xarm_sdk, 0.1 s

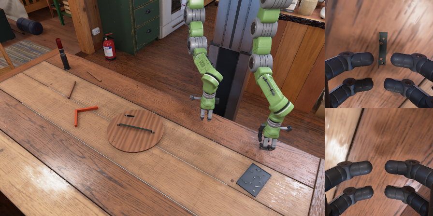R 416 90 842, -2 -2 -100, -90 -43 3, 14, tips 18 -15 130, 18 15 130, -18 15 130, -18 -15 130. L 379 403 791, 0 0 -100, 90 44 0, 19, tips 18 21 130, 18 -14 130, -18 -14 130, -18 15 130. Base. Camera 1267 400 1710, -61 -42 -68, -56 83 0
right.set_servo_cartesian([415.5, 89.7, 841.7, 178.2, -0.5, -64.7])
right.set_gripper_position(92)
right.move_thumb(18.4, -14.8, 130.0)
right.move_index(18.4, 14.9, 130.0)
right.move_middle(-18.4, 14.6, 130.3)
right.move_ring(-18.4, -15.1, 130.4)
left.set_servo_cartesian([378.8, 403.4, 791.3, -180.0, 0.1, 116.2])
left.set_gripper_position(128)
left.move_thumb(18.4, 20.9, 130.2)
left.move_index(18.4, -14.1, 130.0)
left.move_middle(-18.4, -14.4, 129.7)
left.move_ring(-18.4, 14.5, 129.8)
base.move(0.0, 0.0, 0.0)

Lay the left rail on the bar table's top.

right.set_servo_cartesian([415.3, 89.6, 841.8, 178.3, -0.4, -64.7])
right.move_thumb(18.4, -14.7, 130.0)
right.move_index(18.4, 15.0, 130.0)
right.move_middle(-18.4, 14.7, 130.2)
right.move_ring(-18.4, -15.2, 130.4)
left.set_servo_cartesian([378.5, 403.2, 791.5, -180.0, 0.1, 116.2])
left.set_gripper_position(0)
left.move_thumb(18.4, 7.9, 124.2)
left.move_index(18.4, 4.9, 119.0)
left.move_middle(-18.4, 4.6, 118.7)
left.move_ring(-18.4, -4.5, 118.8)
base.move(-0.1, 0.0, 0.0)
